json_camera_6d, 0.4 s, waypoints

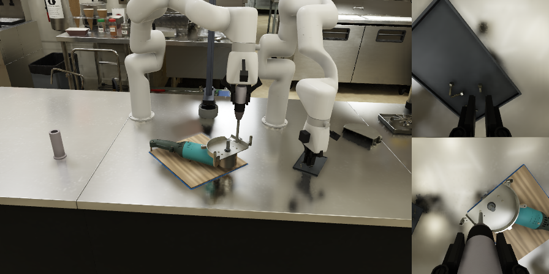R 117 -135 1061, -3 95 31, -100 -4 4, 38. L 391 80 1179, -2 87 48, 32 47 -83, 11. Camera 674, 3 -88 -48
{"right": {"position": [0.117, -0.135, 1.061], "rotation": [-0.048, 0.307, -0.950, -0.998, -0.041, 0.038], "gripper": 0.038}, "left": {"position": [0.391, 0.080, 1.179], "rotation": [0.947, -0.136, 0.290, 0.319, 0.466, -0.825], "gripper": 0.011}}

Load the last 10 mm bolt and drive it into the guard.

{"right": {"position": [0.117, -0.136, 1.060], "rotation": [-0.048, 0.307, -0.950, -0.998, -0.040, 0.038], "gripper": 0.000}, "left": {"position": [0.390, 0.097, 1.188], "rotation": [0.947, -0.136, 0.290, 0.320, 0.461, -0.828], "gripper": 0.012}}
